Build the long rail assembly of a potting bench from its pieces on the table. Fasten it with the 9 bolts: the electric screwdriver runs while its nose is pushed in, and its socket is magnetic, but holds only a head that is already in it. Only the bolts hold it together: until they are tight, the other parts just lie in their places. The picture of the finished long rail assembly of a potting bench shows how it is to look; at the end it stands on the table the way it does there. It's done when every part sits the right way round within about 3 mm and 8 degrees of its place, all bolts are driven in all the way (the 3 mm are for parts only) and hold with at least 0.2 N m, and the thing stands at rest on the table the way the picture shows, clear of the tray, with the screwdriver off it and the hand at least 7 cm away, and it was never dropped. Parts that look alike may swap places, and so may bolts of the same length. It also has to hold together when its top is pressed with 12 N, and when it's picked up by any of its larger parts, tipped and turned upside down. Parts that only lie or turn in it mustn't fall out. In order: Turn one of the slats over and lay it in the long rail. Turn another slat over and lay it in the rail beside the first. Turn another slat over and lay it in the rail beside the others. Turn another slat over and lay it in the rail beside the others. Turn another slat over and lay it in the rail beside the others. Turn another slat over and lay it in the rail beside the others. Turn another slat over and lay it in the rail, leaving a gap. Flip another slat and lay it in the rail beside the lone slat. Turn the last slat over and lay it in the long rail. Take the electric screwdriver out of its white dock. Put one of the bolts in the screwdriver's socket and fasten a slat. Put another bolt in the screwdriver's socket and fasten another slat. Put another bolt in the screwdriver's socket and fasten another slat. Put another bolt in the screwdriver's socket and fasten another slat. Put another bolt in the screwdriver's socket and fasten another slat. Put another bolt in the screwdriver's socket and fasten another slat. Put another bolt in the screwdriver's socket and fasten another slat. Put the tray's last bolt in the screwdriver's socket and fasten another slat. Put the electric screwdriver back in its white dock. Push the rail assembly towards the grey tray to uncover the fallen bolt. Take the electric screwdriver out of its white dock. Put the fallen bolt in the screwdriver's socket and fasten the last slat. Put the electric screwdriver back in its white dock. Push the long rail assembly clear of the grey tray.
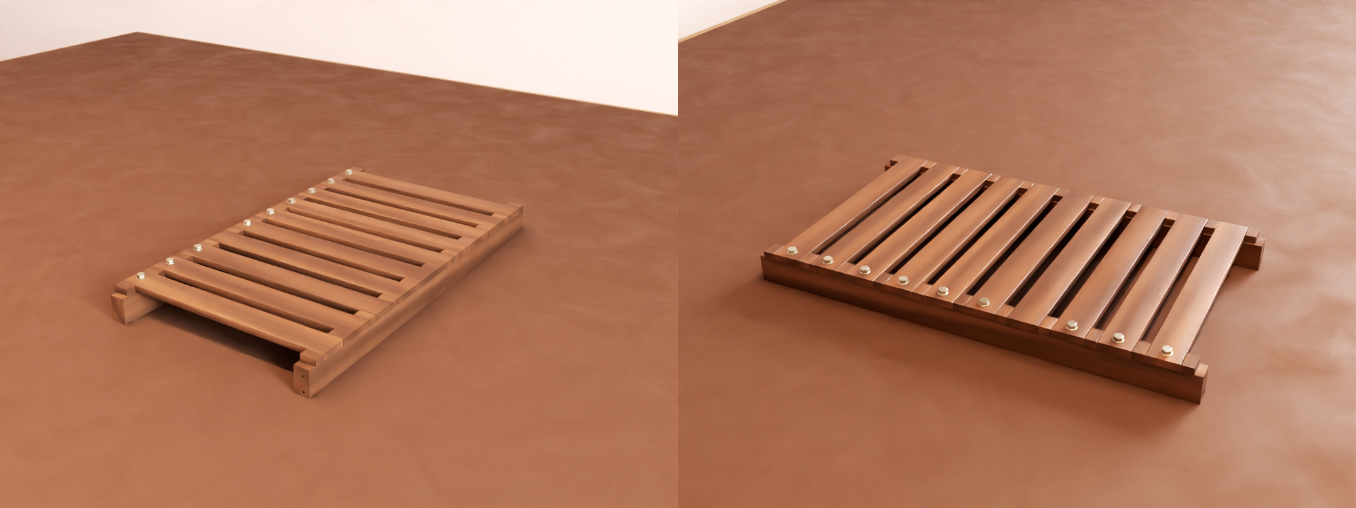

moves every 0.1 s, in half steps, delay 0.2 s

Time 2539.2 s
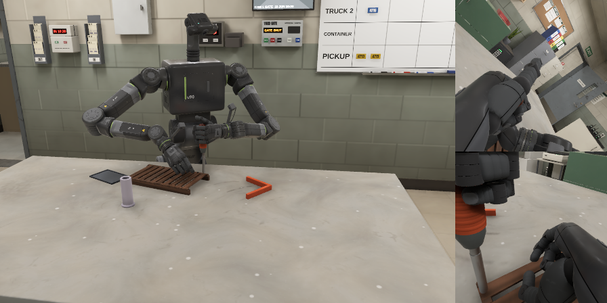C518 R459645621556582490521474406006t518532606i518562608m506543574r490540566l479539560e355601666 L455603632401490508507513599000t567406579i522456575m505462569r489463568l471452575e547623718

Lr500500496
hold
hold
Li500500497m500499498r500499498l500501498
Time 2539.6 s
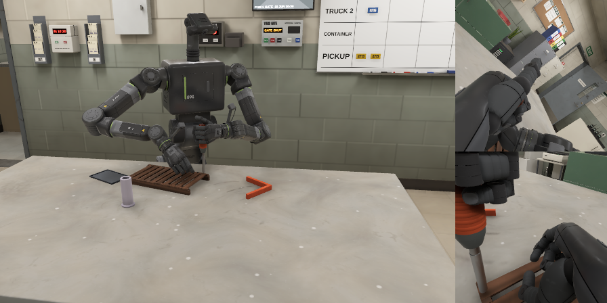C518 R459645621556582490521474406006t518532606i518562608m506543574r490540566l479539560e355601666 L455603632401491508507513599000t567406579i522456575m505462569r489464568l471453575e538630721

L502502502
L502504502i501500496m500499495r500500496
hold
L502504500i500500495
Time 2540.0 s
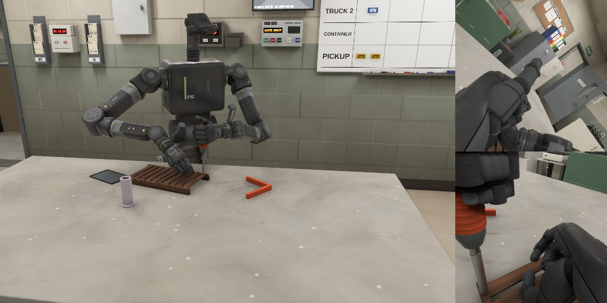C518 R459645621556582490521474406006t518532606i518562608m506543574r490540566l479539560e355601666 L455603632401490508507514599000t567406579i522456575m505462570r489463568l471453575e538630721

Lm500499495
L504506502
hold
Lm500499495
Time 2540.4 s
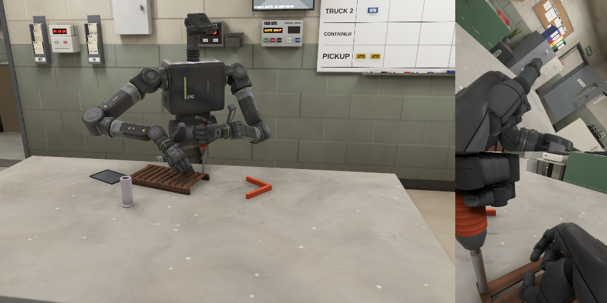C518 R459645621556582490521474406006t518532606i518562608m506543574r490540566l479539560e355601666 L455603632401490508507514599000t567406579i522457575m505463569r489464568l471453574e538630721

L502504500
hold
hold
L504506500
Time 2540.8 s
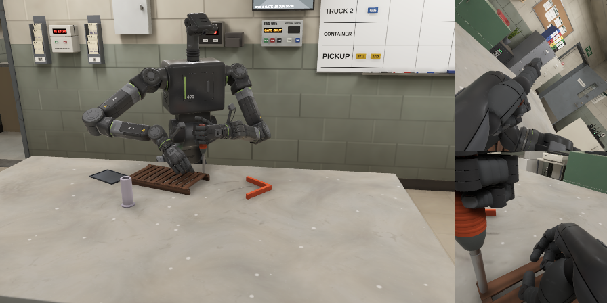C518 R459645621556582490521474406006t518532606i518562608m506543574r490540566l479539560e355601666 L455603632401490508507514599000t567406579i522457575m505463569r489464568l471453574e537630722

hold
hold
L504504502
hold
